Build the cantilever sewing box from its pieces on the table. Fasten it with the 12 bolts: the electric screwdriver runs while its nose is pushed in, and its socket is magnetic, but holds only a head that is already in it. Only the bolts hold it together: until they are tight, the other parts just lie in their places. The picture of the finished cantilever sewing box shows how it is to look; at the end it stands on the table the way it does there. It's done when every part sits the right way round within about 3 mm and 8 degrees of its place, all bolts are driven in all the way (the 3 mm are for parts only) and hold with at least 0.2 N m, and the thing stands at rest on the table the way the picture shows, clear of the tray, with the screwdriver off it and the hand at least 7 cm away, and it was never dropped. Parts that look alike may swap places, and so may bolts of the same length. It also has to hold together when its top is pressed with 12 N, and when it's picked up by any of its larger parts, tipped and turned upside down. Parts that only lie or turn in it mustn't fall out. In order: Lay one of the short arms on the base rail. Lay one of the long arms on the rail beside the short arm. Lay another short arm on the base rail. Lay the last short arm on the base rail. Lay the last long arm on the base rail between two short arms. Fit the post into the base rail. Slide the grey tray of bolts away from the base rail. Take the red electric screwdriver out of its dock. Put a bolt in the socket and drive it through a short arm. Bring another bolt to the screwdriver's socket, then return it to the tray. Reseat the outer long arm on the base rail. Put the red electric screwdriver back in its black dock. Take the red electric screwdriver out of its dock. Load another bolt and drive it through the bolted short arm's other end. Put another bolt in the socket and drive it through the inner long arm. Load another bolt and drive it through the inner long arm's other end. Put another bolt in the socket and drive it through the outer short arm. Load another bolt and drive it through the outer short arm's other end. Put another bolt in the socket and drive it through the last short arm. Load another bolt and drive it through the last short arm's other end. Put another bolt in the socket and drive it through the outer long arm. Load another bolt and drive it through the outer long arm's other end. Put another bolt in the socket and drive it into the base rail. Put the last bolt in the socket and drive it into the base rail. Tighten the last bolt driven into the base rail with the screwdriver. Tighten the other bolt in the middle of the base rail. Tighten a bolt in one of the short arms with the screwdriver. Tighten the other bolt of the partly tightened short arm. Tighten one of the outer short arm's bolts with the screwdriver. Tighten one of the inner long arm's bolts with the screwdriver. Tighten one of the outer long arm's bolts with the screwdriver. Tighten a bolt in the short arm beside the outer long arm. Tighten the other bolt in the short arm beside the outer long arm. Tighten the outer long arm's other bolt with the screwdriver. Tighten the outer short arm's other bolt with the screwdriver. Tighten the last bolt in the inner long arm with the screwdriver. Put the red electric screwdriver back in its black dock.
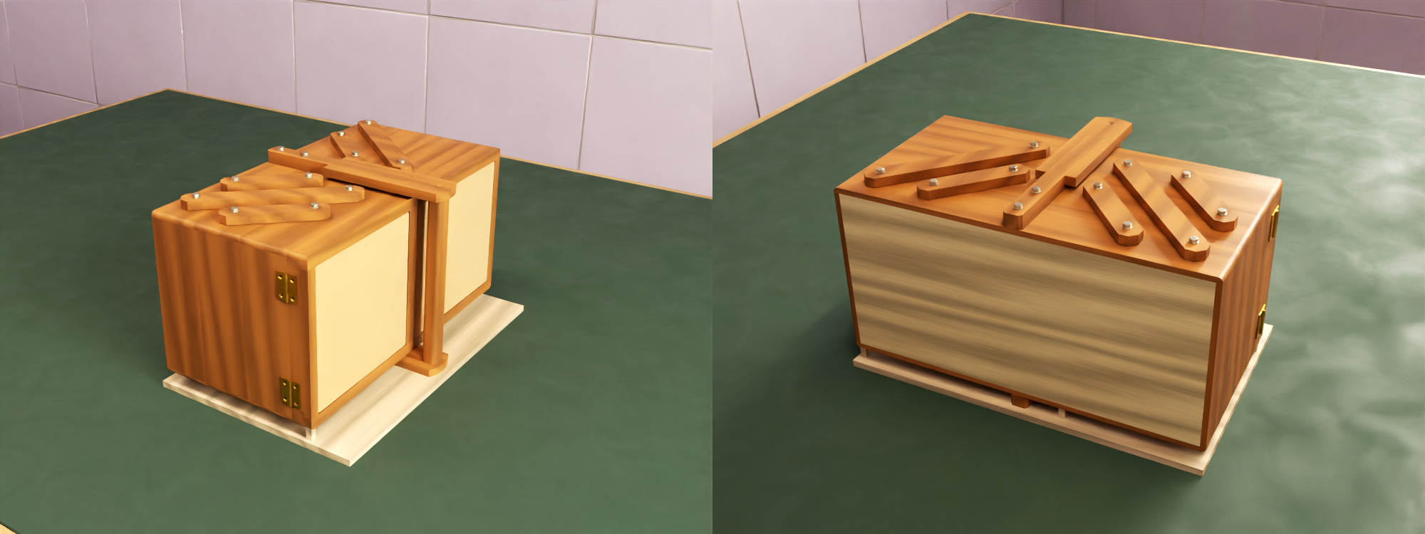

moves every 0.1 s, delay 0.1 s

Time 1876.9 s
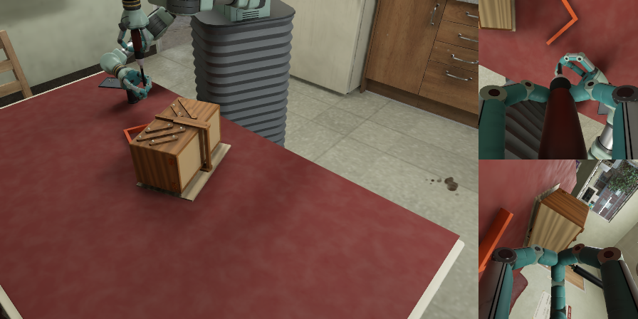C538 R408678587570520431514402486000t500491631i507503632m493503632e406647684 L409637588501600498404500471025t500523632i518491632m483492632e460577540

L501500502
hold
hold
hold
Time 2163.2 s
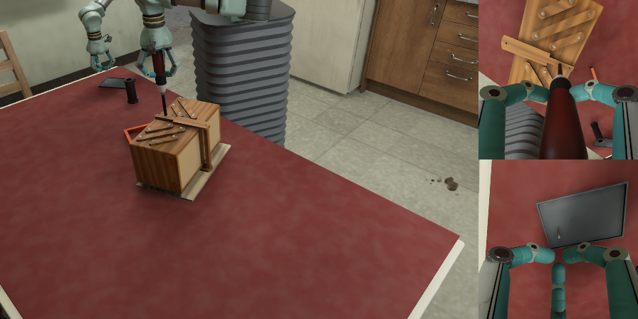C538 R342691667500600500564500423012t500486633i512507633m488507633e382601717 L439628520501600497414499448025t500523631i517490631m482492631e509578523

hold
hold
hold
Li483514485
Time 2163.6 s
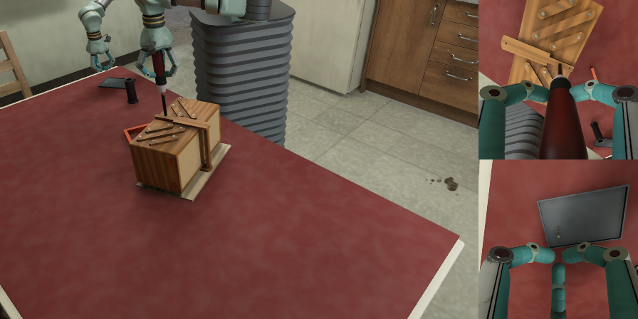C538 R342691667500600500565500424012t500486633i512507633m488507633e382601717 L439629520501600497414499448025t500523631i517490631m482492631e509578523

hold
hold
hold
L501502501m514509490
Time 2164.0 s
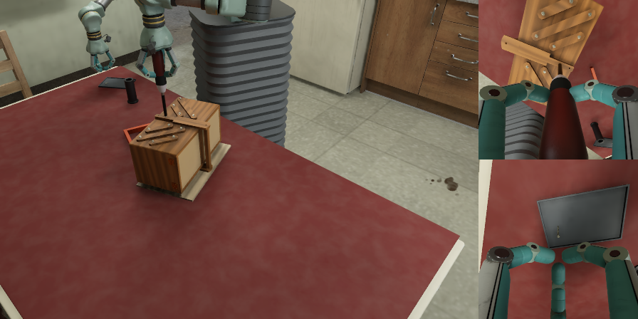C538 R342691667500600500565500424012t500486633i512507633m488507633e382601717 L439629520501600497414499449025t500523631i518490631m482492631e509578523

hold
hold
hold
hold
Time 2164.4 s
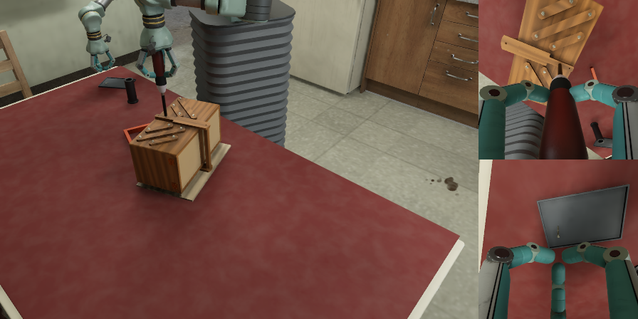C538 R342691667500600500565500424012t500486633i512507633m488507633e382601717 L439629520501600497414499449025t500523631i518490631m483492631e509578523

L501502501
hold
hold
Lm515509490
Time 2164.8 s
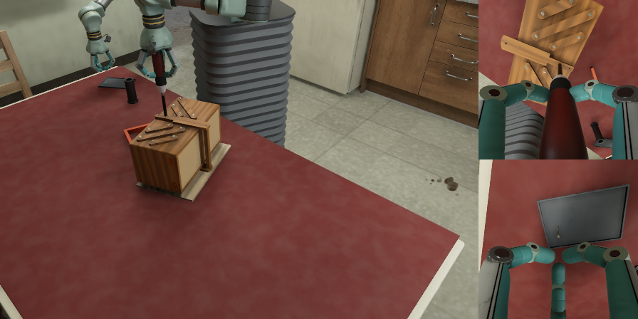C538 R342691667500600500565500424012t500486633i512507633m488507633e382601717 L439629520501600497414499449025t500523631i518490631m483492631e509578523

hold
hold
hold
hold
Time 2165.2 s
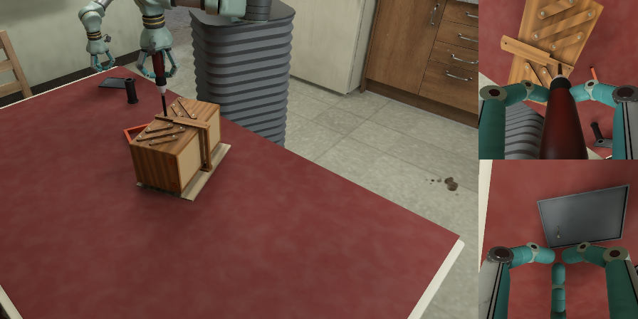C538 R342691667500600500565500424012t500486633i512507633m488507633e382601717 L439629520501600497414499449025t500523631i518491631m483492631e509578523

L502500501
L502499501
L502497501i483515485
L501497501
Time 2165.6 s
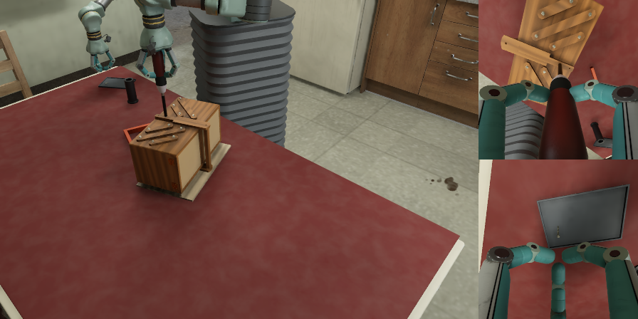C538 R342691667500600500565500424012t500486633i512507633m488507633e382601717 L439629520501600497414499449025t500523631i518491631m483492631e509578523

hold
hold
Lt500484488
L501498502
hold
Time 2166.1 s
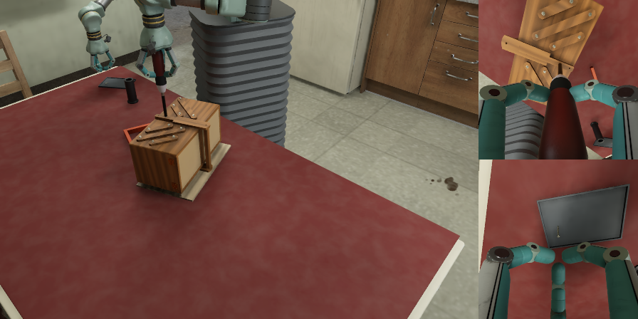C538 R342691667500600500565500424012t500486633i512507633m488507633e382601717 L439628519501600497414499448025t500523632i518491631m483492631e509578523

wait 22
Li482514484
hold
hold
hold
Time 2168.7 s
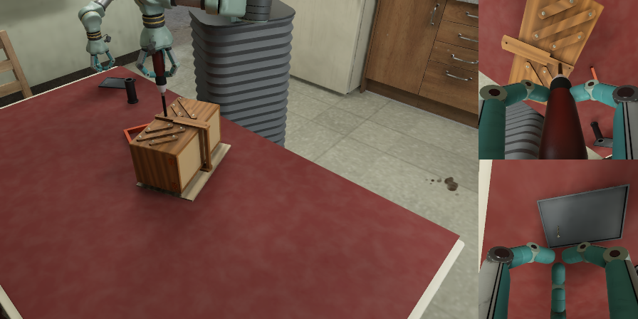C538 R342691667500600500565500424012t500486633i512507633m488507633e382601717 L439628520501600497414499448025t500523632i518491631m483492632e510578523

Lm514509489
R501499501
R501507502500499500500 L501497501
R501518502 L501495502
R501531502500498501500 L501489501
R501541501 L501483502
R501541501 L501479502
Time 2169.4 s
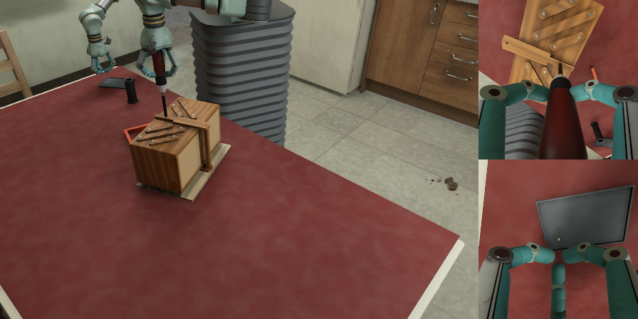C538 R342695667500600500566500425012t500486633i512507633m488507633e382604716 L439628519501600497414500448025t500523632i518491632m483492632e510577523

R501536501t500502500i498499500m502499500 L501479502
R501524501t500502499i497498498m503498498 L501484502
R502514501t500504498i495497497m505497497
Rt500505497i493496495m507496495
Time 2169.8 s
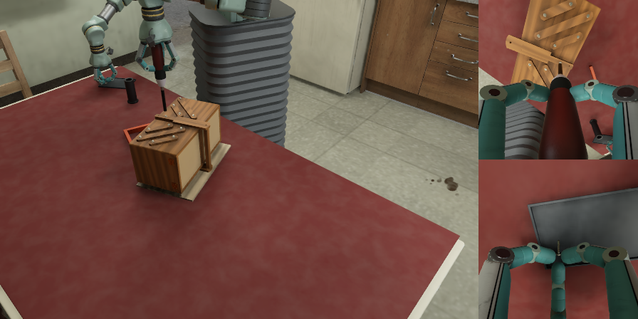C538 R342706667500600500567500425009t500488632i511506632m489506632e384612713 L440623519501600497414499448025t500523632i518491631m483492632e509575524

R502502501t500500501i501500501m499500501
hold
Rm498501502
Rt500501499i498499499m502499499
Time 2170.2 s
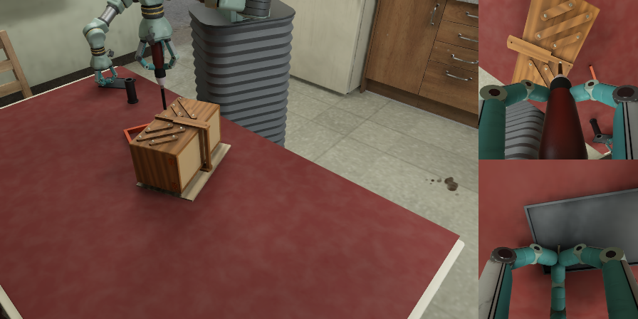C538 R342708667499600500567501425004t500490632i509505631m491505631e384614712 L440622519501600497414500448025t500523632i518491631m483492632e509575524

Rt500504498i494497497m506497497
Rt500505497i493497496m506497496
Rt500505497i494497497m505497497
Rt500505497i495496497
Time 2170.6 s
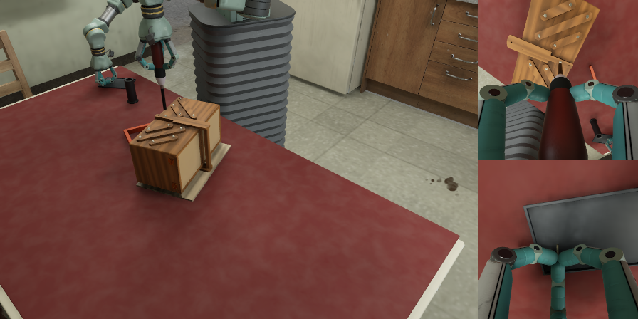C538 R342708667499600500567501425001t500490632i507505631m493504631e384614712 L439622519501600497414500448025t500523632i518491631m483492632e509575524

Ri495496496
R504499500
R508499498t500504497i496496496
R512498497t500502499i498498499m502499499
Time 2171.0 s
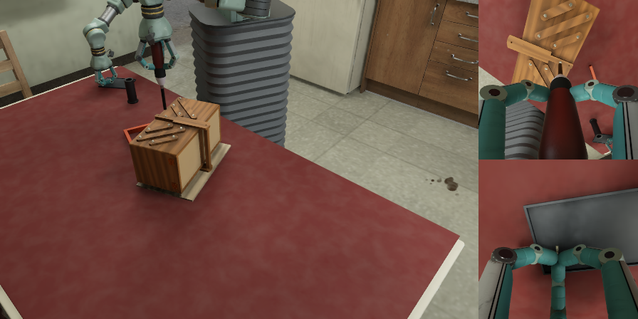C538 R342708666499600500567501425001t500491632i507505632m493504631e384614712 L440622519501600497414500448025t500523632i518491631m483492632e509575524

R515498496t500499500i501500500m499500500
R513498497t500498500i502501500m498501500
R509497498t500499500i500501500m499500500
R505491499t500497500i503502500m497502500
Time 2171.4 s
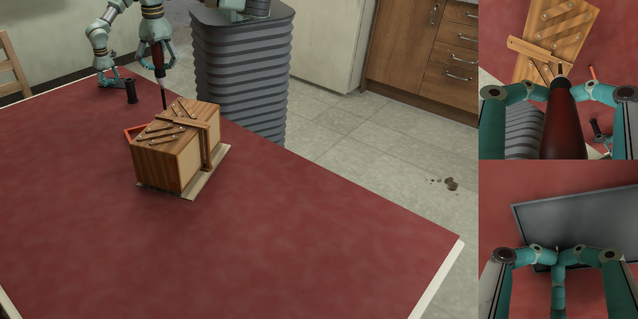C538 R346708665499600500567501425002t500490632i508505632m493504631e384613713 L440622519501600497414500448025t500523632i518491631m483492632e509575524

R502482500t500497500m497502501
R501477500500505500500i503501500m497502501
R500477501501511500500i502501501m498502501
R499481501502518500500m498501501
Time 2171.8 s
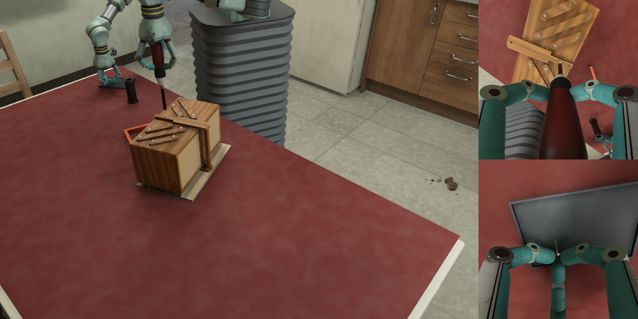C538 R347705664499600500566501425009t500487632i510506632m490506631e383610714 L439622519501600497414500448025t500523632i518491631m483492632e509575524

R499485501502523499500
R498487501502526500500
R499488501503527500500i501500500
R499488501503527500500
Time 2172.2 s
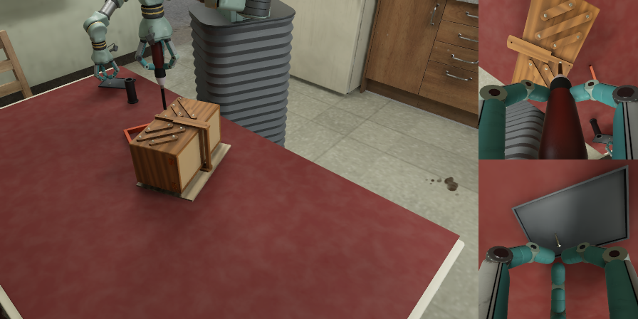C538 R346700664500600502550502413011t500486632i511507632m488507632e383607714 L440622519501600497414500448025t500523632i518491631m483492632e509575524

R499488501503527500500
R499488501503527500500
R499488502503528501500
R498488502503528501500
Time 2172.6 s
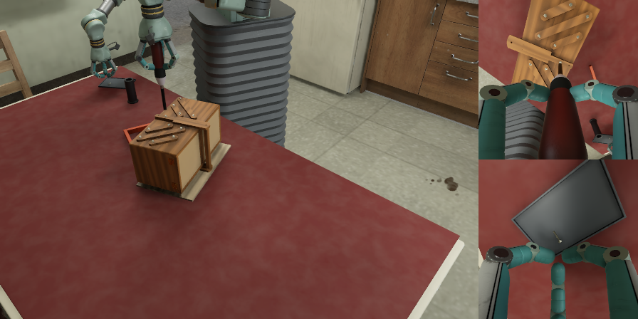C538 R345697664501600505524505403012t500486632i512507632m488507632e382606713 L440622519501600497414500448025t500523632i518491631m483492632e509575524

R498489502503528501500
R498489502503527501500
R499489501503527501500
R500490501503524501500
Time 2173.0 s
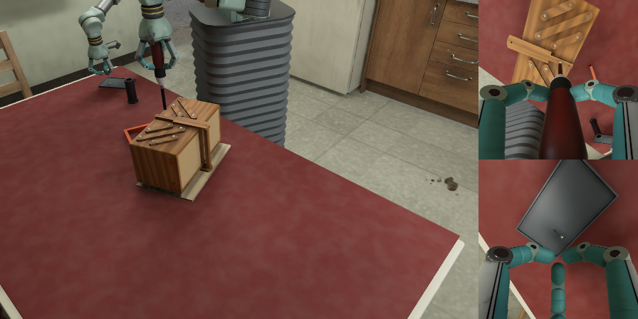C538 R345694665502600508495508400012t500486632i512507632m488507632e382604711 L440622519501600497414500448025t500523632i518491631m483492632e509575524

R500491501502520501500
R500493501501514501500
hold
hold
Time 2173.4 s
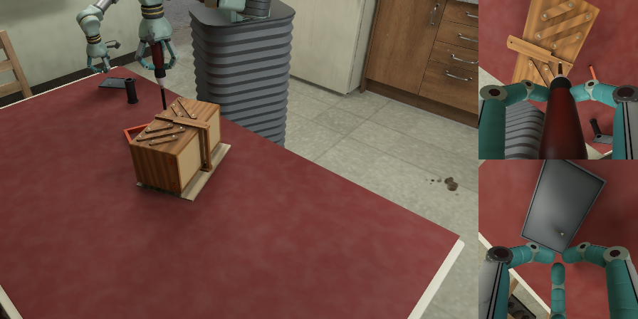C538 R344691665503599510473511404012t500486632i512507632m488507632e382603710 L440622519501600497414500448025t500523632i518491631m483492632e509575524

hold
hold
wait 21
R503504504500499500500
R506512508500498500500
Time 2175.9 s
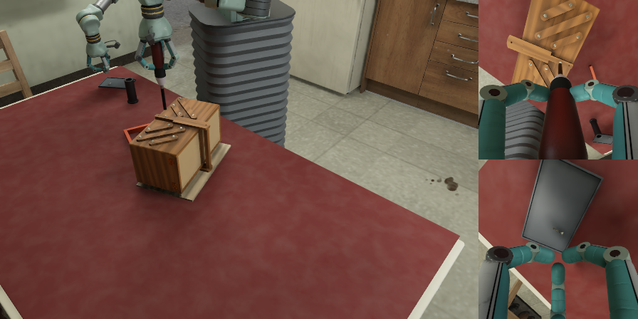C538 R344691665503599510470510405012t500486632i512507632m488507632e382603710 L440622519501600497414500448025t500523632i518491631m483492632e509575524

R509524514500495500500
R512534518500494500500
R512537518500493500500
R509533514
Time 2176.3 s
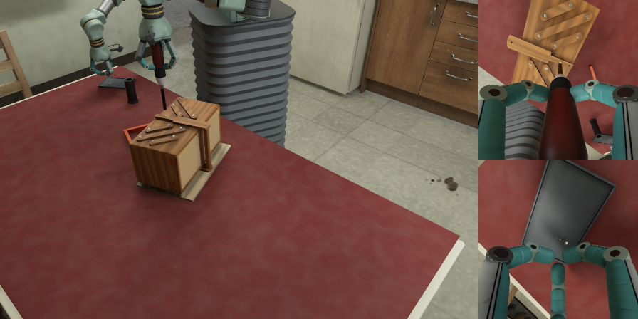C538 R347700668502599510475511404012t500486632i512507632m488507632e383608713 L440622519501600497414500448025t500523632i518491631m483492632e509575524

R505526509
R502520504
R501516502
R502513501
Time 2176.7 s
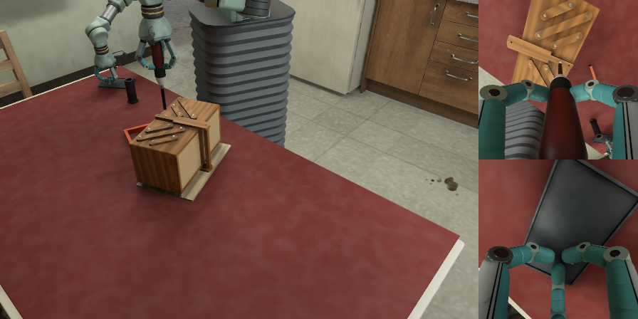C538 R348706670502599511477511403012t500486632i512507632m488507632e383612713 L439622519501600497414499448025t500523632i518491631m483492632e509575524

R502509501t500501500i499500500m501500500
R501505501t500503499i496498498m504498498
R501504501t500505497i494497496m506497496
Ri494497496m506497496 Li482513484
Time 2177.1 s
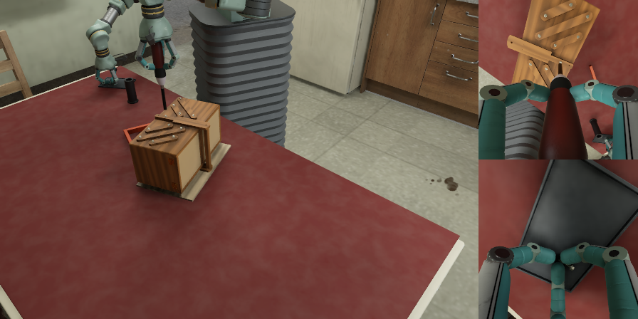C538 R348709670502599510477510403007t500488632i510505631m490505631e384614712 L440622519501600497414499448025t500523632i518491631m483492632e509575524

Rt500503498i495498498m505498498
Rt500500501i499500501m501500501
hold
Rt500500501
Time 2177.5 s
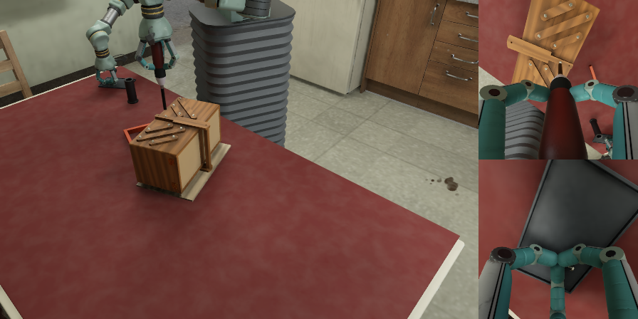C538 R348709670502599510477510403001t500490630i508503629m493503629e384615712 L440622519501600497414500448025t500523632i518491631m483492632e509575524

R501502502t500501500i498500501
hold
hold
R501503502m502500500
hold
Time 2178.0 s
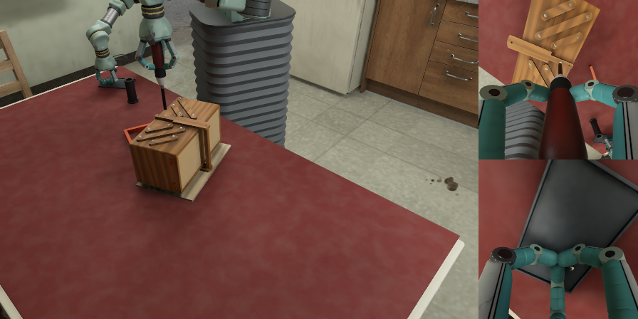C538 R348709670502599510477510403001t500491631i507503629m493503629e384615712 L440622519501600497414499448025t500523632i518491631m483492632e509575524

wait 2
R501502502
R501499503
R501495503
R501490503t500501500
R501485503i498500500m502500500
R502480502t500502499i498499499e497485501
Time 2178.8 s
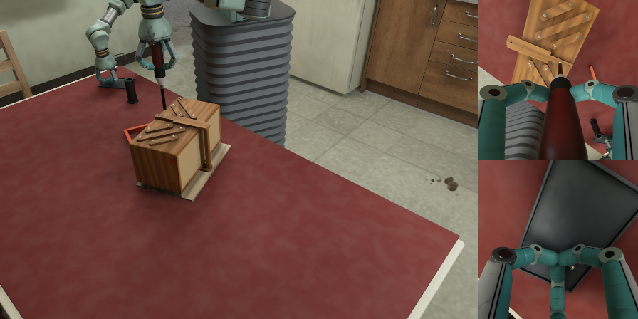C538 R348709670502599510477511403001t500491631i507504630m493503630e384614712 L439622519501600497414500448025t500523632i518491631m483492632e509575524

R502501501t500502499m503499499
Ri497499499
hold
hold
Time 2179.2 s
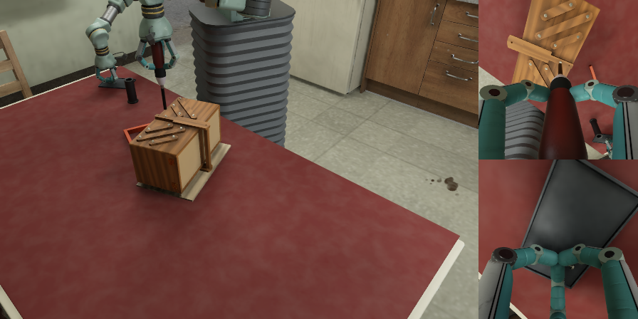C538 R348708670502599511477511403000t500491631i507503631m493503631e384612713 L440622519501600497414499448025t500523632i518491631m483492632e509575524

Rt500502499
hold
hold
Rt500502499
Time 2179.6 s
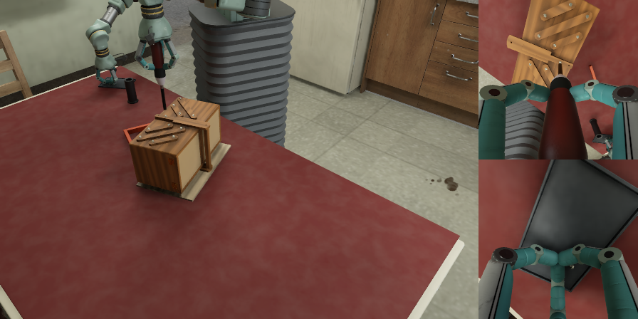C538 R348709670502599511477511403000t500491631i507504631m493503631e384613712 L439622519501600497414500448025t500523632i518491631m483492632e509575524

hold
hold
Rm503499498
Rt500502499
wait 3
Ri497498498
hold
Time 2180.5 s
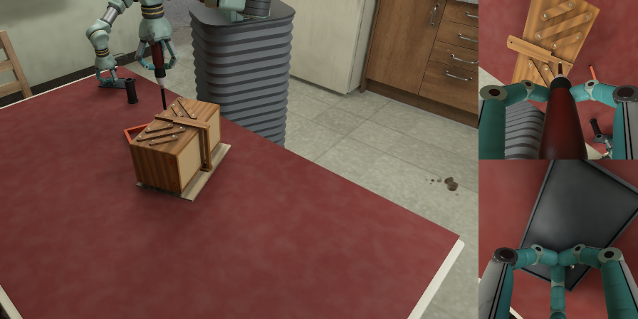C538 R348709670502599510477511403000t500492632i507504631m493503631e384613712 L440622519501600497414500448025t500523632i518491631m483492632e509575524

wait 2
R501496502 L499497505
R501489502 L494497514499500500500
R500480502 L486496526498500501500
R501470501 L476497540
